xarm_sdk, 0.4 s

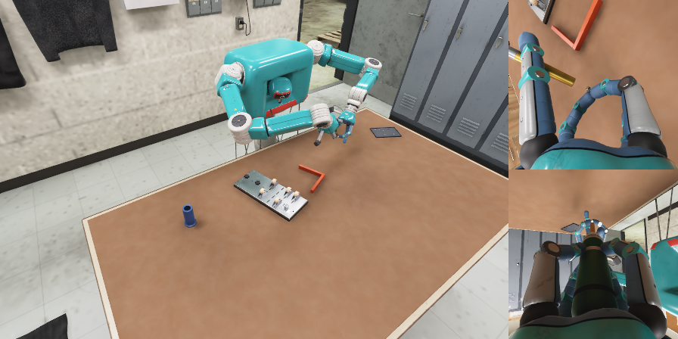R 467 -45 246, -22 74 -64, -79 25 56, 28, tips 0 -22 122, 22 0 122, 0 19 123, -19 0 122. L 436 76 131, 16 -62 -76, -99 -8 -14, 0, tips 0 5 111, 83 0 119, 0 -6 111, -75 0 122. Base. Camera 1071 -954 895, -60 48 -65, 63 78 0
right.set_servo_cartesian([466.9, -44.9, 245.7, 138.9, 32.1, -132.3])
right.set_gripper_position(186)
right.move_thumb(0.0, -21.5, 121.6)
right.move_index(21.6, 0.0, 122.0)
right.move_middle(0.0, 19.5, 122.9)
right.move_ring(-19.3, 0.0, 121.9)
left.set_servo_cartesian([436.0, 75.8, 131.4, -169.8, -39.0, -91.7])
left.set_gripper_position(0)
left.move_thumb(0.0, 5.0, 110.8)
left.move_index(83.0, 0.0, 118.8)
left.move_middle(0.0, -5.8, 110.9)
left.move_ring(-75.3, 0.0, 121.6)
base.move(0.0, 0.0, 0.0)

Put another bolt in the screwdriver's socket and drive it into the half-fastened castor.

right.set_servo_cartesian([466.8, -45.0, 246.6, 138.8, 32.2, -132.3])
right.set_gripper_position(86)
right.move_thumb(0.0, 9.5, 100.7)
right.move_index(-21.4, -4.0, 85.0)
right.move_middle(1.0, -21.5, 87.9)
right.move_ring(21.7, -4.5, 86.9)
left.set_servo_cartesian([437.4, 72.3, 134.2, -169.8, -39.1, -91.6])
left.move_thumb(0.0, -0.8, 106.5)
left.move_index(84.8, 0.0, 117.6)
left.move_middle(0.0, 3.9, 103.6)
left.move_ring(-75.0, 0.0, 121.7)
